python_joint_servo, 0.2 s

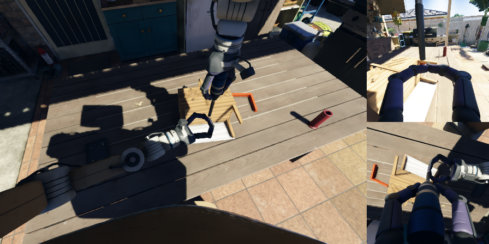R joints 122 0 -116 78 -72 36 46, 426 -97 344, 0 0 -100, -50 87 0, 22, tips 0 -21 145, 0 18 146. L joints 28 14 -72 82 8 7 122, 423 -103 213, 50 -87 -1, -87 -50 0, 0, tips 0 7 129, 0 -5 130. Torso joints 579. Base. Head 0 55. Camera 90 0 677, 57 0 -82, 0 -100 0
right.servo_j([2.123, 0.003, -2.025, 1.355, -1.250, 0.621, 0.805])
right.gripper.move(0.022)
right.move_thumb(0.000, -0.021, 0.145)
right.move_index(0.000, 0.018, 0.146)
left.servo_j([0.495, 0.241, -1.249, 1.430, 0.132, 0.120, 2.121])
left.gripper.move(0.000)
left.move_thumb(0.000, 0.007, 0.129)
left.move_index(0.000, -0.005, 0.130)
torso.move(0.579)
base.move(0.000, 0.000, 0.000)
head.move(0.000, 0.959)

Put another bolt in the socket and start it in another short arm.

right.servo_j([2.141, 0.004, -2.051, 1.378, -1.213, 0.636, 0.830])
right.gripper.move(0.008)
right.move_thumb(0.000, 0.001, 0.135)
right.move_index(0.000, -0.011, 0.131)
left.servo_j([0.500, 0.243, -1.244, 1.422, 0.127, 0.128, 2.128])
left.move_thumb(0.000, 0.005, 0.128)
left.move_index(0.000, -0.002, 0.128)
torso.move(0.580)
